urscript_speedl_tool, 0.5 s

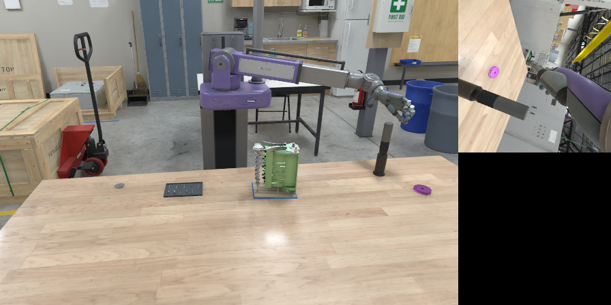R 658 426 1228, -34 48 -81, 92 -2 -40, 0, tips 65 96 80, 24 88 109, 5 93 116, -14 87 110, -33 76 96. Base. Camera 659, -1 42 91, 100 1 0

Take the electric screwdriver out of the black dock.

speedl(in_tool([0.093, 0.010, 0.025, -0.02, -0.26, 0.04]), a=5)
rq_move(255)
set_thumb([0.000, 0.000, 0.000])
set_index([0.000, 0.000, 0.000])
set_middle([0.000, 0.000, 0.000])
set_ring([0.000, 0.000, 0.000])
set_little([0.000, 0.000, 0.000])
set_base([0.000, 0.000, 0.000])
